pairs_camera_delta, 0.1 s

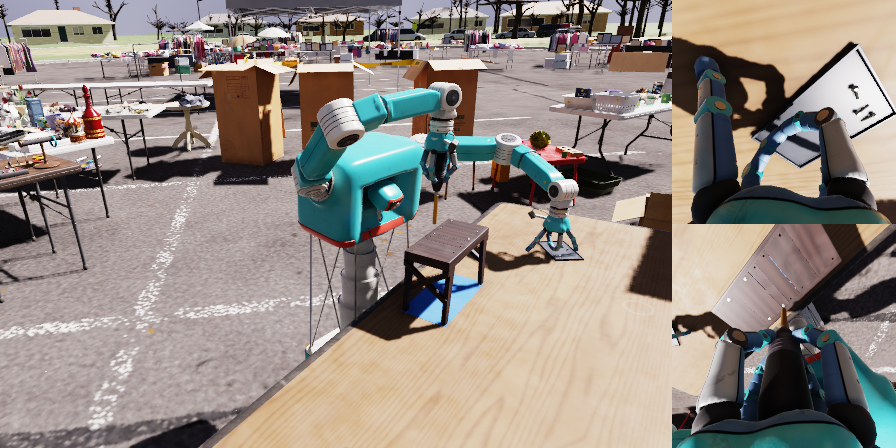R 276 -127 1265, 1 93 37, -82 -20 54, 28, tips 0 -21 122, 20 0 123, 0 21 122, -20 0 122. L 743 88 1597, 2 93 38, 0 -38 93, 0, tips 0 6 110, 84 0 118, 0 -5 111, -80 0 120. Base. Camera 722, -2 -93 -38

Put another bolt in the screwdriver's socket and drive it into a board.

R: position x=+11 y=-8 z=+3 rotation rx=+2.3 ry=+0.9 rz=-2.4 grip=-15 thumb thumb_x=+1 thumb_y=+23 thumb_z=-13 index index_x=-33 index_y=-1 index_z=-22 middle middle_x=+3 middle_y=-32 middle_z=-21 ring ring_x=+30 ring_y=-1 ring_z=-19 | L: position x=-2 y=-7 z=-4 rotation rx=+0.1 ry=+1.1 rz=+0.5 grip=+1 thumb thumb_x=+0 thumb_y=-2 thumb_z=-1 index index_x=+4 index_y=+0 index_z=-3 middle middle_x=+0 middle_y=+3 middle_z=-2 ring ring_x=-3 ring_y=+0 ring_z=-1
